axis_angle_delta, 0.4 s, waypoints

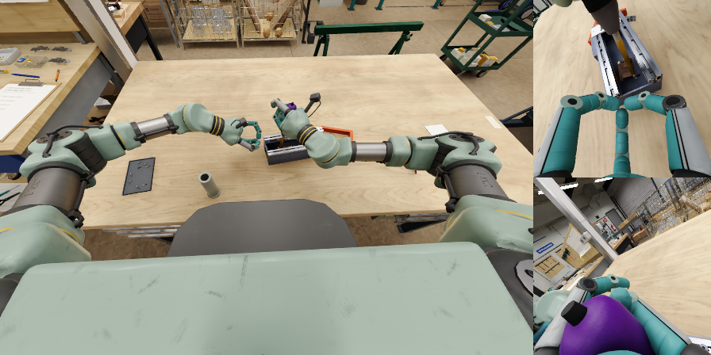R 580 -47 194, 83 56 2, 22 -28 -93, 12, tips 0 3 136, -13 -8 57, 19 -13 85. L 537 3 69, 10 -80 -58, -98 -17 7, 8, tips 0 12 133, 10 -6 133, -10 -6 132. Base. Camera 92 -4 580, 49 -2 -87, -5 -100 0

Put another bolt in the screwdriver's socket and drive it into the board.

right position: -0.2 1.5 -0.1; rotation: -0.99 -0.10 0.00 4.8; gripper: 0.0; thumb: 0.0 0.3 -0.1; index: 2.7 2.1 -3.7; middle: -4.0 1.3 -6.3
left gripper: 0.7; thumb: 0.0 -0.1 0.0; index: 0.0 0.1 0.0; middle: 0.0 0.0 0.0
base: 0.0 0.0 0.0
